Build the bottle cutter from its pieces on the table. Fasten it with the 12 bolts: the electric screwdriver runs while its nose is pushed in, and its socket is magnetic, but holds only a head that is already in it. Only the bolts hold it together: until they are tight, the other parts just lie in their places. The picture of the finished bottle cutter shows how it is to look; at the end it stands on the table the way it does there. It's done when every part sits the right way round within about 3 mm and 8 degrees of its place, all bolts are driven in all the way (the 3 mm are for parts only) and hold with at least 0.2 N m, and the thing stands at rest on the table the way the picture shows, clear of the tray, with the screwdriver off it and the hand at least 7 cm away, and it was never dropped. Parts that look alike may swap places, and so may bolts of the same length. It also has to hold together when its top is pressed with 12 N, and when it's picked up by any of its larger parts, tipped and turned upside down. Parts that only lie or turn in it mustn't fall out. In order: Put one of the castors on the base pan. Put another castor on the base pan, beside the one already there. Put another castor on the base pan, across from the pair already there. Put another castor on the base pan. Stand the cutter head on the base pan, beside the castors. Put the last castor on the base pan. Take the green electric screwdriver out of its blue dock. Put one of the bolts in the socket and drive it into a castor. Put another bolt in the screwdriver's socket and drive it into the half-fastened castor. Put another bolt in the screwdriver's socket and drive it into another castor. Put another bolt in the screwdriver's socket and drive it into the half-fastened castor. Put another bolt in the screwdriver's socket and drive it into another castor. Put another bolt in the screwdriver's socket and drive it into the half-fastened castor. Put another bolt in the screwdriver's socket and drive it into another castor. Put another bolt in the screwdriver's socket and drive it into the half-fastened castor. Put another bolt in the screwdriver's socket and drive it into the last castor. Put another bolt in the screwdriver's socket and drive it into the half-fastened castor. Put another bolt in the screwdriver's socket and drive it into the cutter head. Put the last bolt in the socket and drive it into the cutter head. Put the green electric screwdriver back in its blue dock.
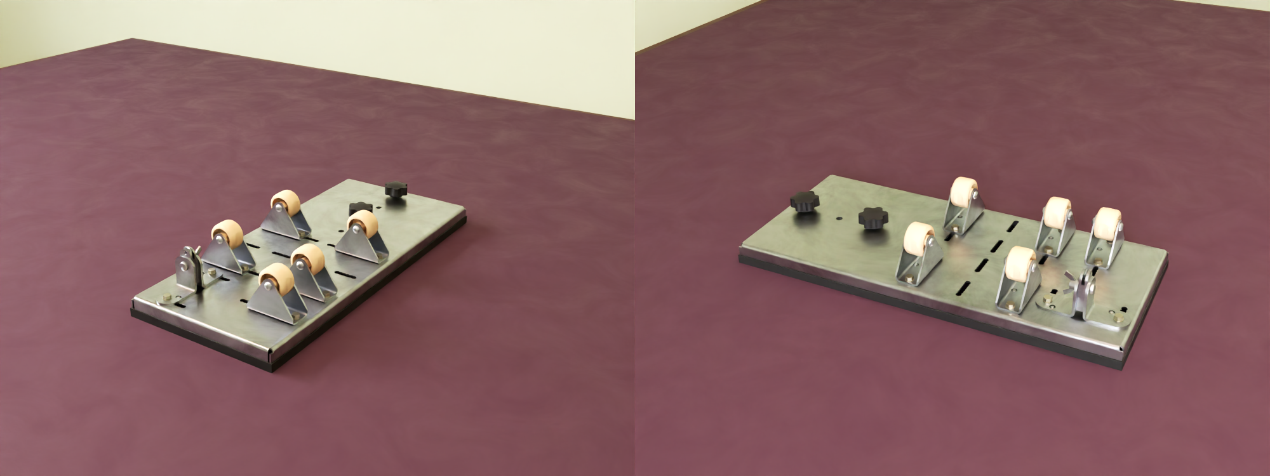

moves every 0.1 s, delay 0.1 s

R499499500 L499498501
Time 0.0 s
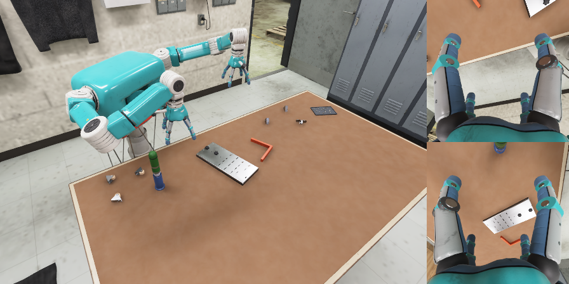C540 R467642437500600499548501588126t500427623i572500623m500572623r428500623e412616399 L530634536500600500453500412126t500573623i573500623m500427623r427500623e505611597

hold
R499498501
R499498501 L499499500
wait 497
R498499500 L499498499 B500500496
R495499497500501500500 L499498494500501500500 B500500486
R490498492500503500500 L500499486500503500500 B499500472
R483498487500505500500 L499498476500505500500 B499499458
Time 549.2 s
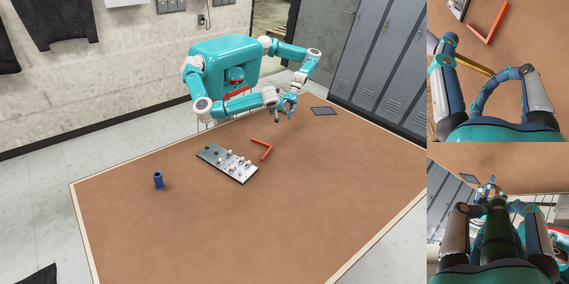C540 R584658508542565563429481567028t500479622i522500622m500520623r481500622e492644480 L601684531462577448431514571000t500505611i575500621m500495611r424500621e656638622

Ri457494463m501459465r540494466 L499498500
Ri457494463m501459465r540494466 L499498500
Ri457494463m501459465r540494466 L500498500
Ri457494463m501459465r540494466 L500498500
Ri457494463m501459465r540494466
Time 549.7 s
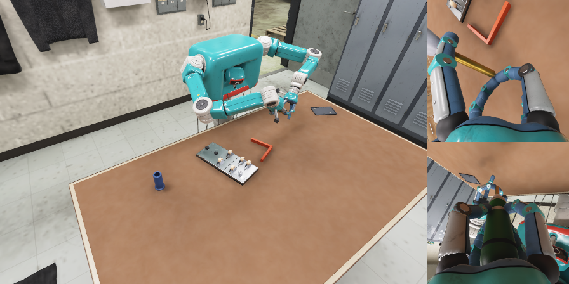C540 R584658508542565563429481567028t500479622i522500622m500520623r481500622e492644480 L600684531462577448432514571000t500505611i575500621m500495611r424500621e656638622

Ri457494463m501459465r540494466
Ri457494463m501459465r540494466
Ri457494463m501459465r540494466
Ri457494463m501459465r540494466
Ri457494463m501459465r540494466
Ri457494463m501459465r540494466
Ri457494463m501459465r540494466
Ri457494463m501459465r540494466
Ri457494463m501459465r540494466
Ri457494463m501459465r540494466
Ri457494463m501459465r540494466
Ri457494463m501459465r540494466
Ri457494463m501459465r540494466
Ri457494463m501459465r540494466
Ri457494463m501459465r540494466
Ri457494463m501459465r540494466
Ri457494463m501459465r540494466
Ri457494463m501459465r540494466
Ri457494463m501459465r540494466
Ri457494463m501459465r540494466
Ri457494463m501459465r540494466
Ri457494463m501459465r540494466
Ri457494463m501459465r540494466
Ri457494463m501459465r540494466
Ri457494463m501459465r540494466
Ri457494463m501459465r540494466
Ri457494463m501459465r540494466
Ri457494463m501459465r540494466
Ri457494463m501459465r540494466
Ri457494463m501459465r540494466
Ri457494463m501459465r540494466
Ri457494463m501459465r540494466
Ri457494463m501459465r540494466
Ri457494463m501459465r540494466
Ri457494463m501459465r540494466
Ri457494463m501459465r540494466
Ri457494463m501459465r540494466
Ri457494463m501459465r540494466
Ri457494463m501459465r540494466
Ri457494463m501459465r540494466
Ri457494463m501459465r540494466
Ri457494463m501459465r540494466
Ri457494463m501459465r540494466
Ri457494463m501459465r540494466
Ri457494463m501459465r540494466
Ri457494463m501459465r540494466 L499497500501499501500
Ri457494463m501459465r540494466 L498497500501498502500
Ri457494463m501459465r540494466 L498497500501497502500t500495496
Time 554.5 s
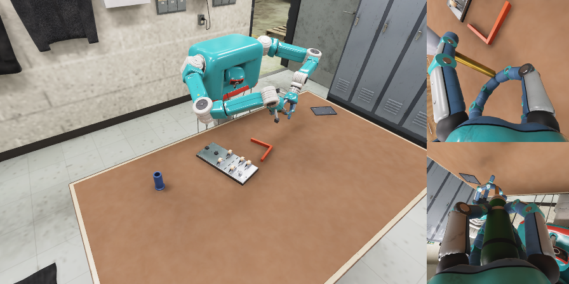C540 R584658508542565563429481567028t500479622i522500622m500520623r481500622e492644480 L601683530462577449431513571000t500505611i575500621m500494611r424500621e656638622

Ri457494463m501459465r540494466 L498497500
Ri457494463m501459465r540494466
Ri457494463m501459465r540494466 L499499500500501499500t500496498m500507495
Ri457494463m501459465r540494466 L499499500498505497500t500499500m500502499
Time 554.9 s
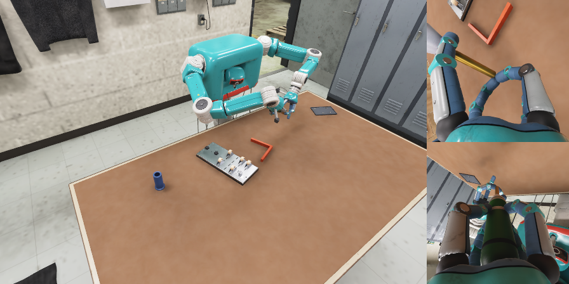C540 R584658508542565563429481567028t500479622i522500622m500520623r481500622e492644480 L600683530462577448429511570000t500505611i575500622m500494611r424500621e655638621

Ri457494463m501459465r540494466 L499498500496507495500t500501500m500499500
Rt500530480i457494463m501459465r540494466 L500498500497505496500t500503500m500497500
R499497500i457494463m501459465r540494466 L501500502499503498500t500504499m500496499
R497494498i457494463m501459464r540494466 L503504507t500505499i503500499m500495500r497500499
